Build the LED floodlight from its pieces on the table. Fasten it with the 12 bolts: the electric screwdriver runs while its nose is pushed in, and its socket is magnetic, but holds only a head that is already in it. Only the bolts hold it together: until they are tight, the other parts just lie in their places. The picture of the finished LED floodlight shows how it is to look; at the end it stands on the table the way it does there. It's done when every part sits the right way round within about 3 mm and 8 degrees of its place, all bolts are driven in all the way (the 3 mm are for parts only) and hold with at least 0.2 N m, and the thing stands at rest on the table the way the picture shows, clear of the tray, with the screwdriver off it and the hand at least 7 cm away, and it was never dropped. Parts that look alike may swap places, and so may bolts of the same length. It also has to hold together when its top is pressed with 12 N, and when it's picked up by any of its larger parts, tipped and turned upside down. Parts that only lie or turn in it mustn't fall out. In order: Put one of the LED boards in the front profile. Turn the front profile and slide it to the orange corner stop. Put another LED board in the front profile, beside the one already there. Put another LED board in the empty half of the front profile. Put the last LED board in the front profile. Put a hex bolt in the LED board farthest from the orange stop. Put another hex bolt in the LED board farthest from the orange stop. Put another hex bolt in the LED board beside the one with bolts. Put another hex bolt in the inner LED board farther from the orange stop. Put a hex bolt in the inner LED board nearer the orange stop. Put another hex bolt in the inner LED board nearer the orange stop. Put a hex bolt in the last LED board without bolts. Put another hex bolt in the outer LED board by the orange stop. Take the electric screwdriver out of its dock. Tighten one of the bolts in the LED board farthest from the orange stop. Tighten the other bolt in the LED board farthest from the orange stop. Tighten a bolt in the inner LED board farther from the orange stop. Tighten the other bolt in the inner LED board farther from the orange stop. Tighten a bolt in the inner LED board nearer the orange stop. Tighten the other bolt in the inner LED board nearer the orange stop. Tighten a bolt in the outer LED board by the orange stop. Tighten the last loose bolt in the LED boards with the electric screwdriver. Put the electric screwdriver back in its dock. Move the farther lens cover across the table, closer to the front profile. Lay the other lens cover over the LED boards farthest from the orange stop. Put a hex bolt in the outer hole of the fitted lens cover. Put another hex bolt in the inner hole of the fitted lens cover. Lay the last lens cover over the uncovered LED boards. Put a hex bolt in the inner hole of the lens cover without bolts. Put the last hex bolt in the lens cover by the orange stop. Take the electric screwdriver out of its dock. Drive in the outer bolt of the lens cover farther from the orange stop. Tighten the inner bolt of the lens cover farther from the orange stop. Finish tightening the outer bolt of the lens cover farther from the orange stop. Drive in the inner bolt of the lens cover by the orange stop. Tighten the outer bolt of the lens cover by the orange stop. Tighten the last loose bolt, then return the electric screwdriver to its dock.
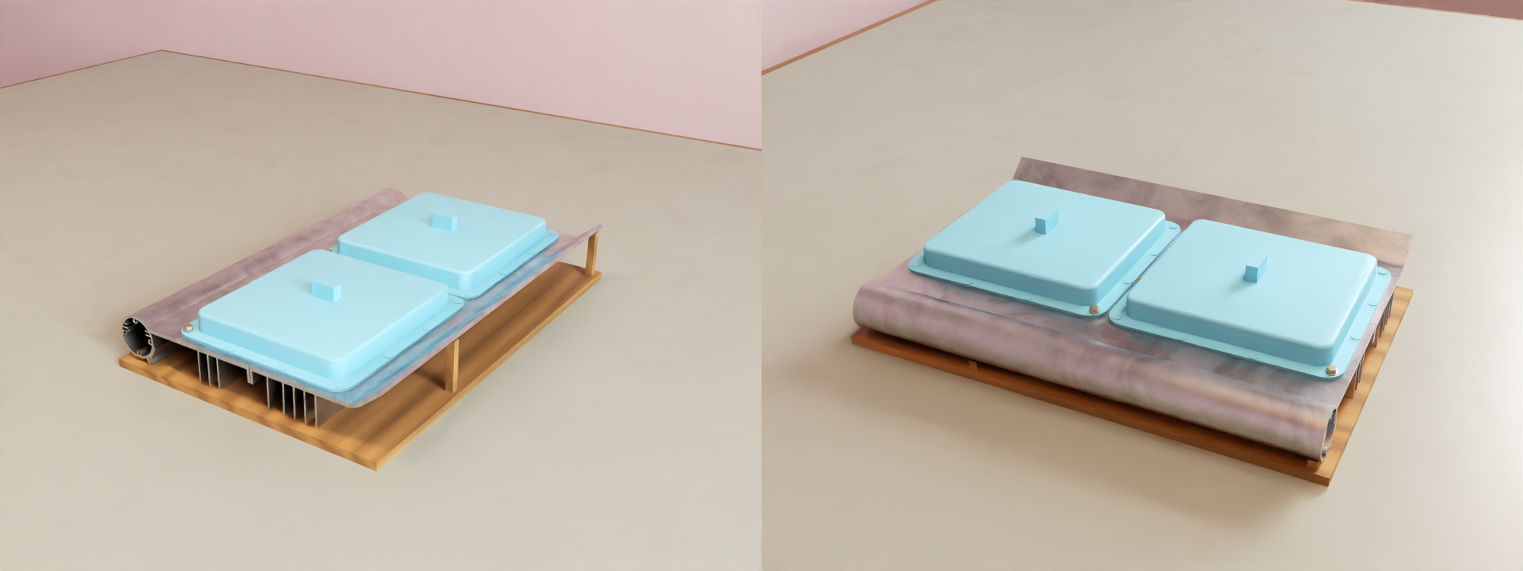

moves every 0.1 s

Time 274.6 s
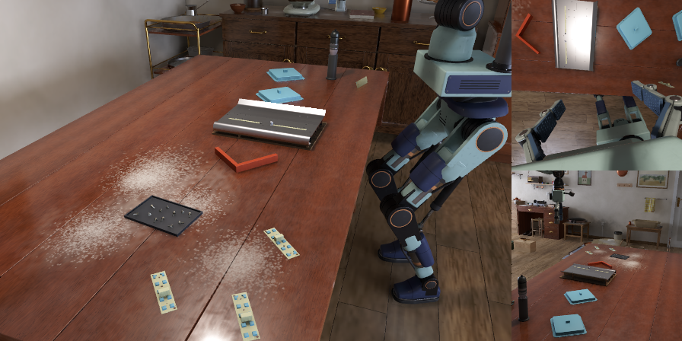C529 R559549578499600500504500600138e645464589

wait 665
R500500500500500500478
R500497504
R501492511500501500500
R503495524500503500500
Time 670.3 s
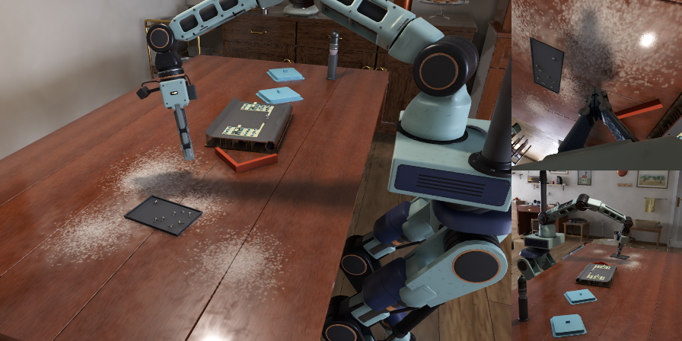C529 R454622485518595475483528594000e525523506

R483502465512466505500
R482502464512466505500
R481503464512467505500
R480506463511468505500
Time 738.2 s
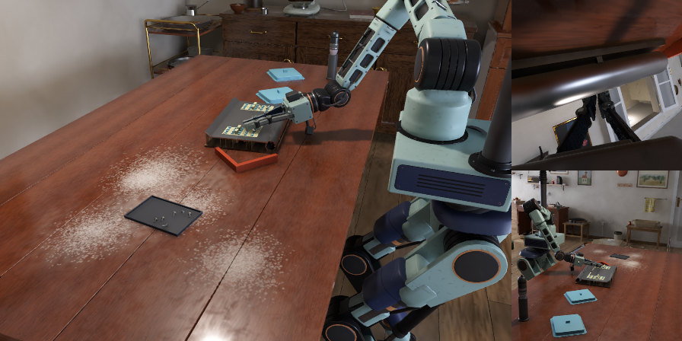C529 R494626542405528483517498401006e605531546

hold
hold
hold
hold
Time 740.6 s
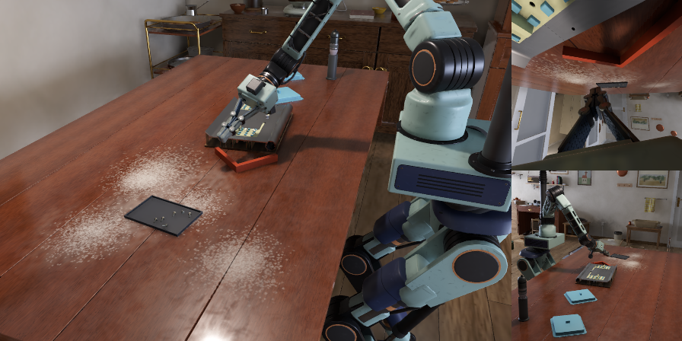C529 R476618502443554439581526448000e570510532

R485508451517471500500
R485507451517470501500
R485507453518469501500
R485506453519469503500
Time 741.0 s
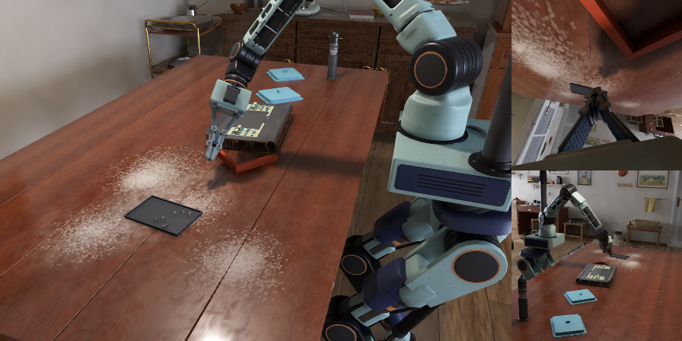C529 R469621481472572436594535498000e549507518

R485505455519470504500
R484504455519470505500
R483503455519471506500
R483501454518471507500
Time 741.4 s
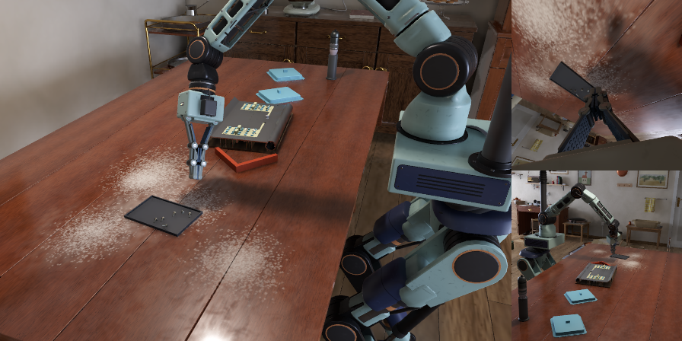C529 R461623462493587451580534549000e534504499

R482500453517472508500
R481500451515474509500
R481501452514475510500
R483505454513477510500
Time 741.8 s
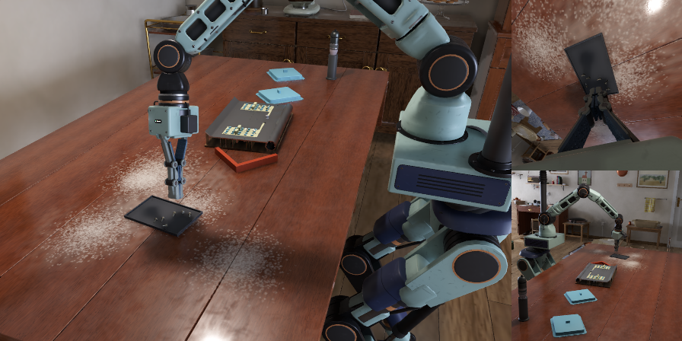C529 R452623441497595470549527583000e525504478

R485509457512480510500
R490514470508487507500
R494516482504492504500
R497515493
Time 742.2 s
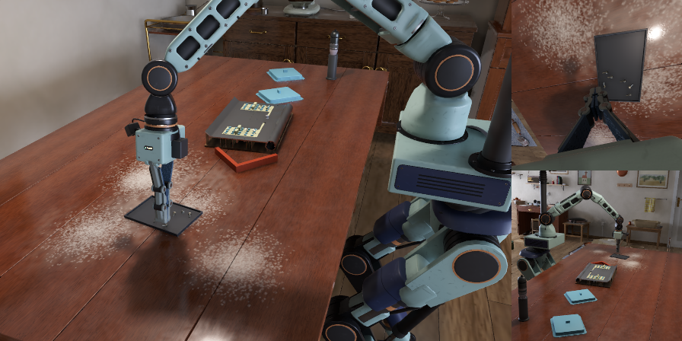C529 R448628430494598480531521593000e520508465

R498512498500499501500
R499508500500500501500
R500505500
hold
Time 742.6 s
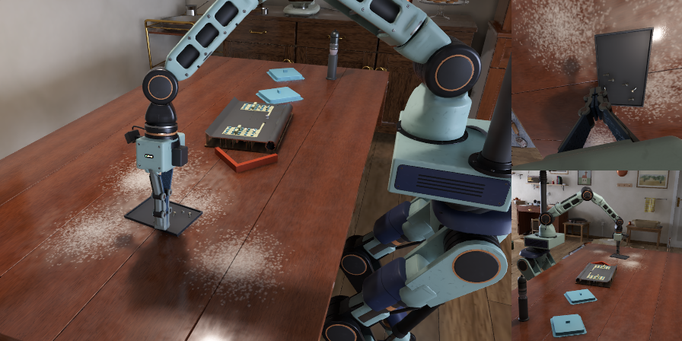C529 R447632429493598480530521593000e518510464

R500501501
hold
R500500500
hold
R501501501
R501502503
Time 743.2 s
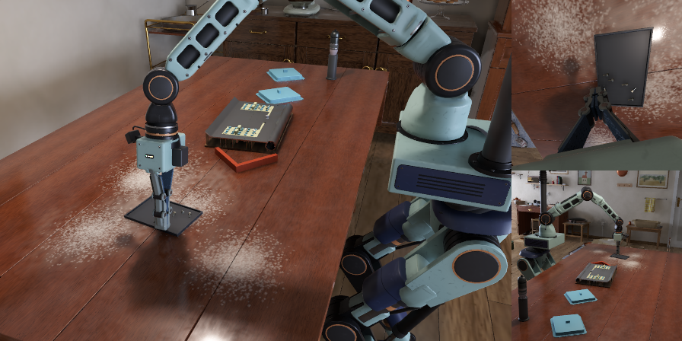C529 R447633430493598480530521593000e518510464

R501502505
R501501505
R501500504
R501500504
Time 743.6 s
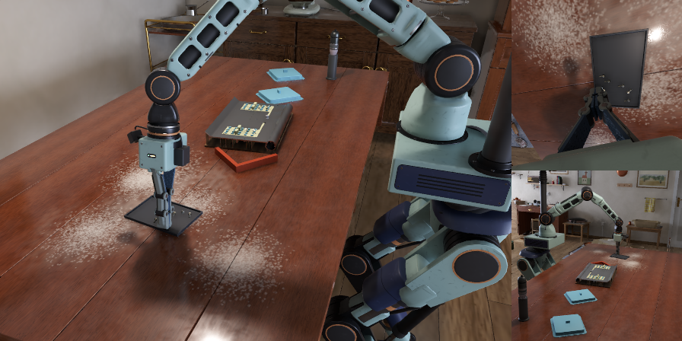C529 R448633432493598480530521593000e519510466

R501500503
R501500502
hold
hold
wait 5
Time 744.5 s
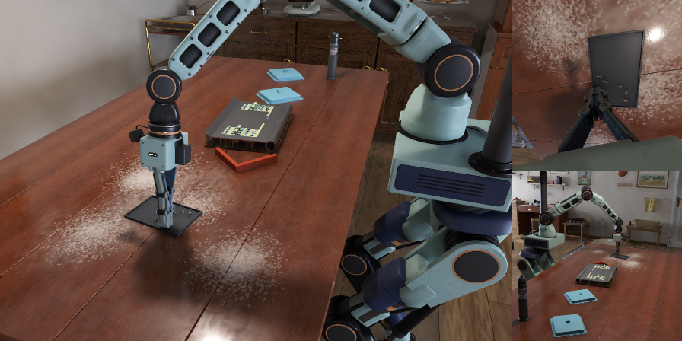C529 R448633433493598480530521593000e519510466

R499495499501497500500
R498490498503494500500e502498499
R498489499505490501500
R498491501506486502500
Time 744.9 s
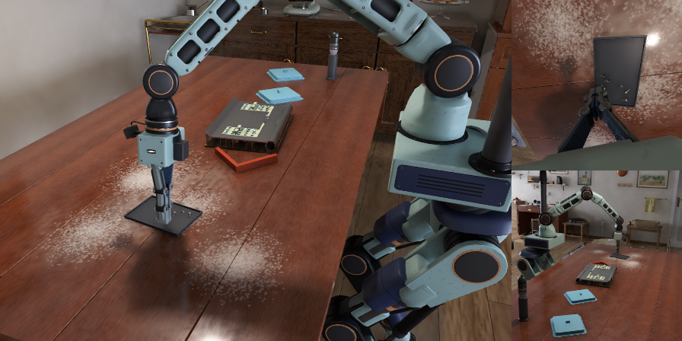C529 R447630432494598483522518596000e519509465

R497492502506483502500
R497494503506483501514
R497495503507483501510
R498495502507483501500
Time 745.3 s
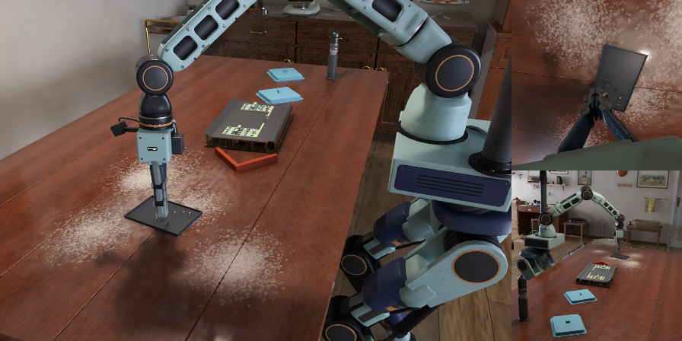C529 R446627433495599490500510600000e519509463

R498497502506484500500
R498499502506485500500
R499501501504491500500
hold
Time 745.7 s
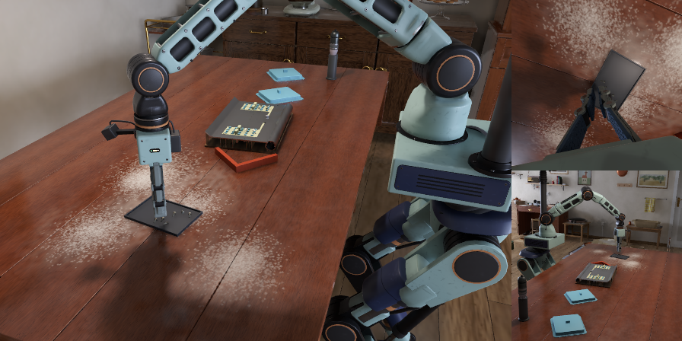C529 R445626434496600499476500597010e519510460

hold
R500500500500500500500
hold
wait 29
R502501501
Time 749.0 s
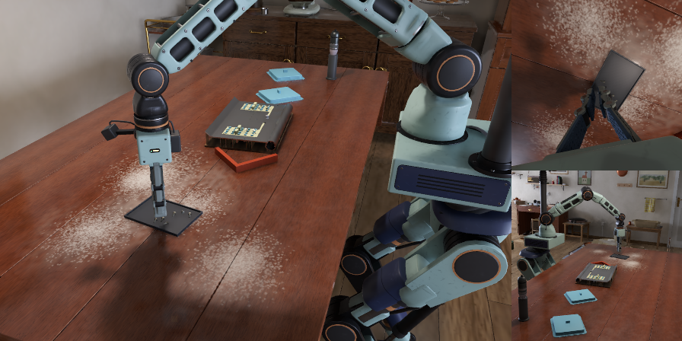C529 R445626434496600499476500597010e519510460

R504503502
R504503502
R503503501500499500500
R504504501
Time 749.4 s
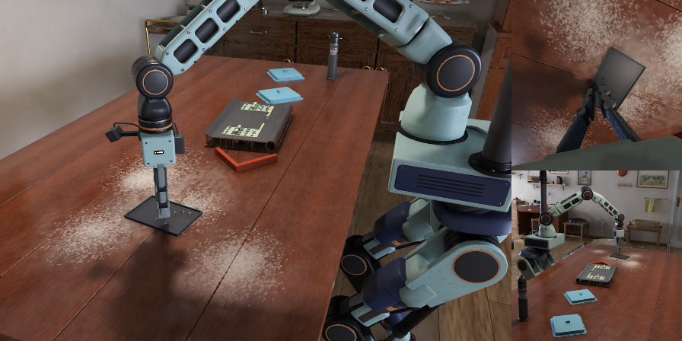C529 R447627435496600499475500597010e519509461

R504504501
R503504502
R503504502
R504504501
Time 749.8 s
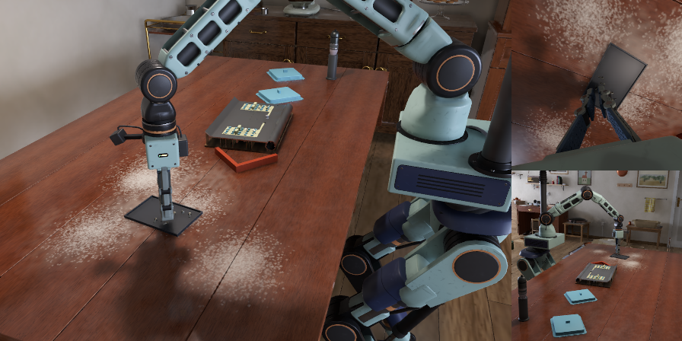C529 R449630435496600499475500597010e519509461

R504504501500499500500
R504504501
R503505501
R502505501
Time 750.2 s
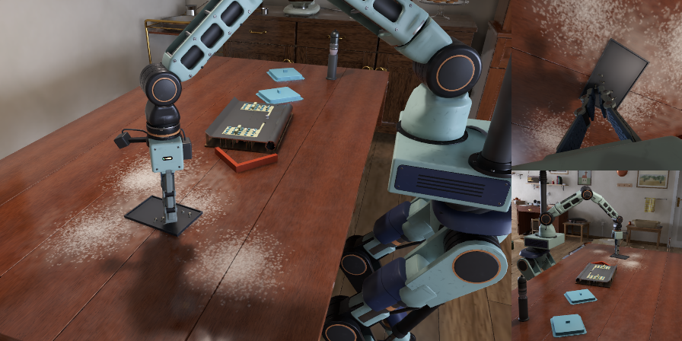C529 R450631436496600499474500597010e519509461

R501506501
R500506500
R500506500
R500505500
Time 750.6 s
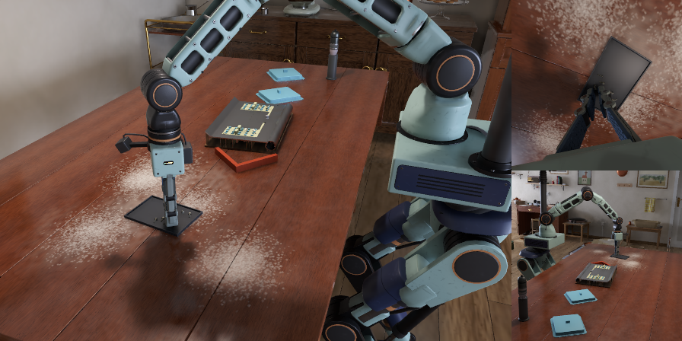C529 R450634436496600499474500597010e518510461

R500505500
R500500500
hold
hold
hold
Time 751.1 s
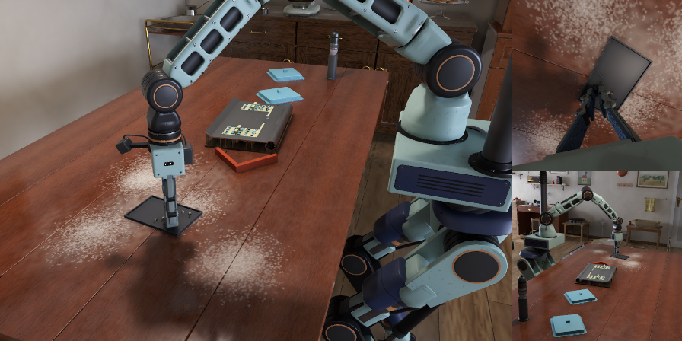C529 R450634436496600499474500597010e518510461

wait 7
R499500500500500500495
R499500500500500500495
R500500500500500500490
hold
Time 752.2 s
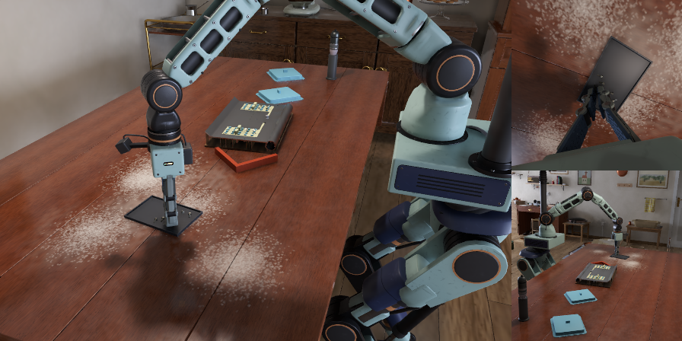C529 R450634436496600499474500597006e518510461

hold
hold
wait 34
R500496500
R502487501500501499500
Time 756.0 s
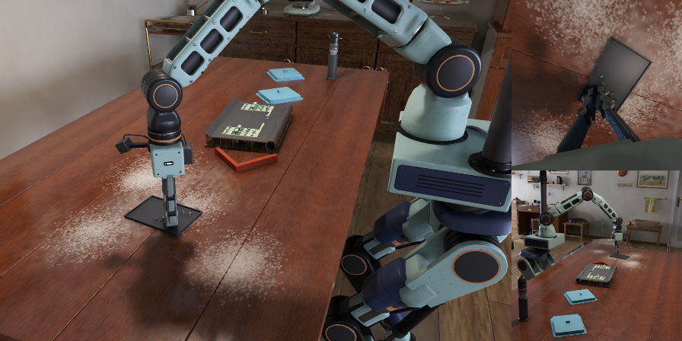C529 R450634436496600499474500597006e519510461

R509482508498505496500
R521484519496511491500
R530488528494516488500
R537493531492519486500
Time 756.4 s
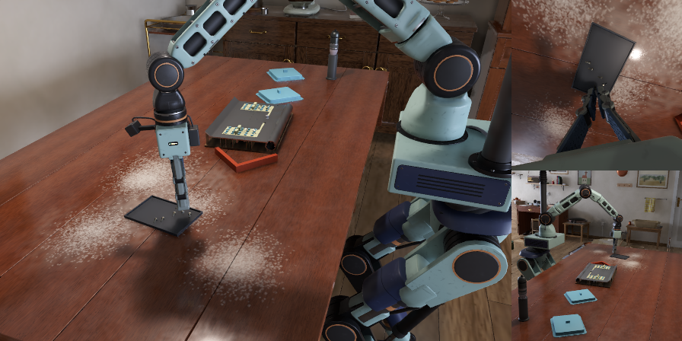C529 R459627443506600493489507599006e522505468

R541496531491521484500
R543497527490523483500
R544495523489525483500
R543494520487527483500
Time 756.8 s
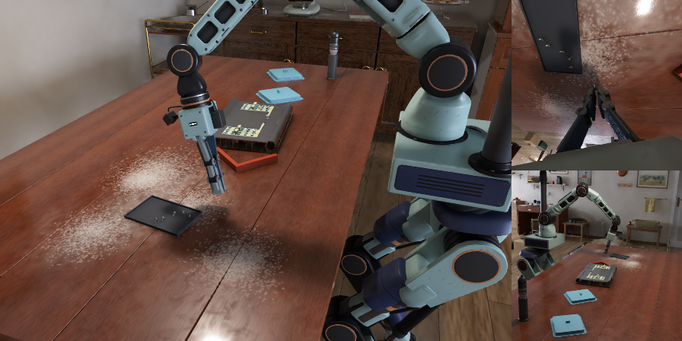C529 R478625454522594473527521594006e528502483

R538492516486528484500
R534490512486529485500
R528488509485529487500
R521488508485529488500
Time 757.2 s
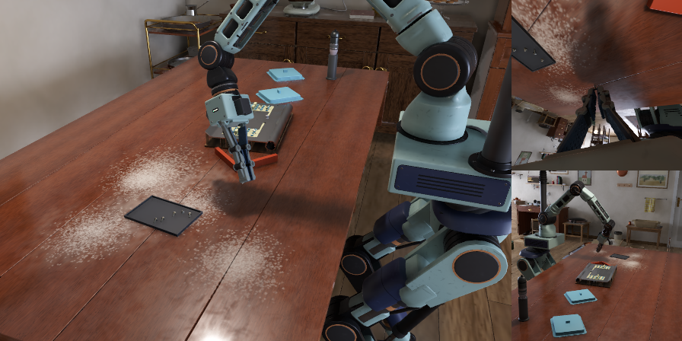C529 R493621459522580444568529567006e537500497

R514487509485529489500
R509486510484530490500
R504486513485530492500
R500487516485530493500
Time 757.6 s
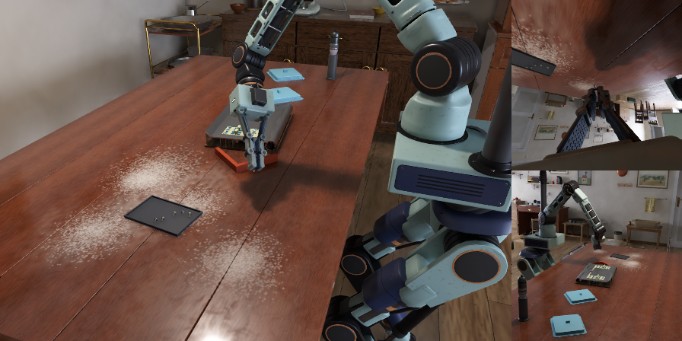C529 R497615462504564423591529529006e547500510

R497487520485531494500
R494489525486531495500e532504528
R493490531487531496500
R493491535487532497500
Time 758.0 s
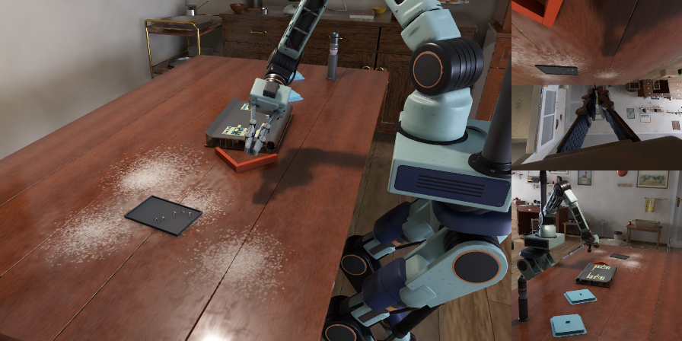C529 R495610474466545418594521473006e561501521

R494493540488533498500
R495496544489532499500
R498499547490531499500
R502502549491530499500
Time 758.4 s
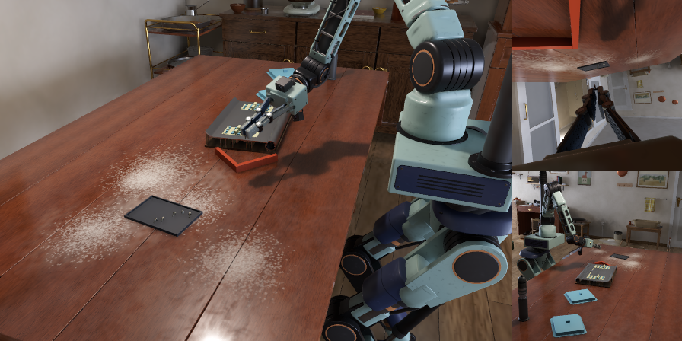C529 R493607490434534433573512433006e576503528

R506505550493529499500
R510508549494527499500
R513512544495524499500
R514516539496522500500
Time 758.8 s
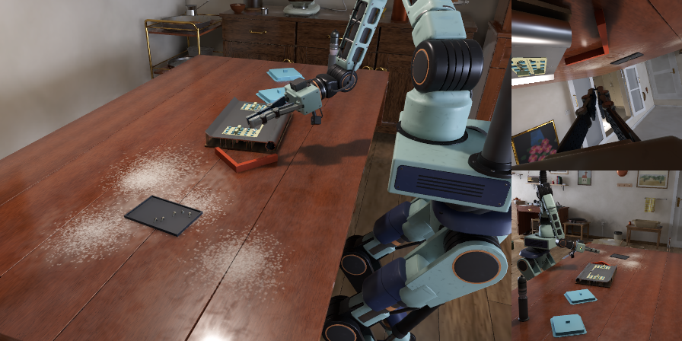C529 R498611514410529467535502406006e588507533

R511517530497517500500
R508517519498511499500
R504513510499506499500
R501506504
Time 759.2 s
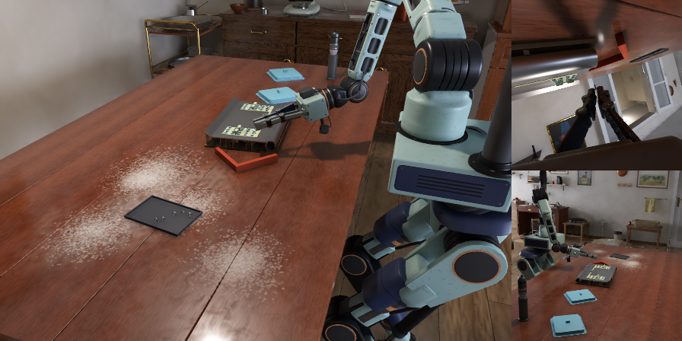C529 R502617523406528482518498402006e593513538

hold
hold
hold
hold
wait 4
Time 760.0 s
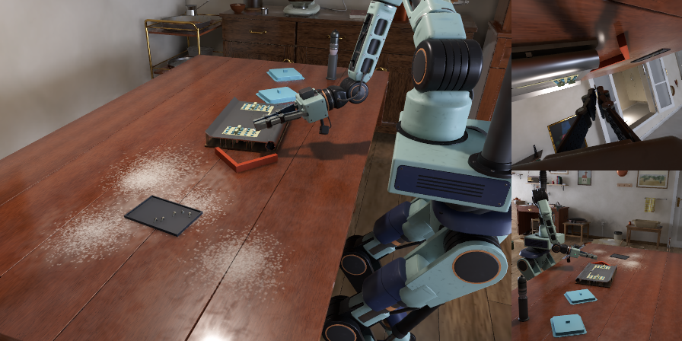C529 R502618523406528483517498401006e593513538

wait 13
R499501504
R496504510
R494507516
R494508520
